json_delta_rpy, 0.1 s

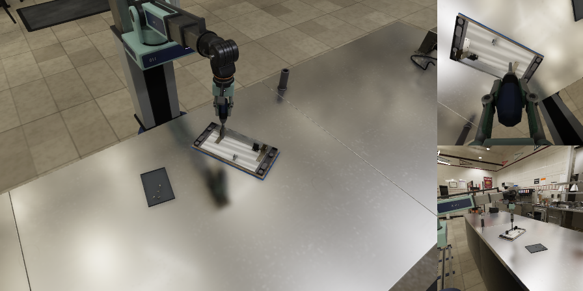R 707 -33 957, 1 -1 -100, -59 -81 0, 30. Base. Camera 1359 -471 1647, -56 36 -74, 55 84 -1

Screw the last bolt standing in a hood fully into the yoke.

{"arm": {"position": {"x": -7.6, "y": 0.9, "z": -0.9}, "rotation": {"roll": 0.0, "pitch": -0.1, "yaw": -4.1}, "grip": 0.01}}
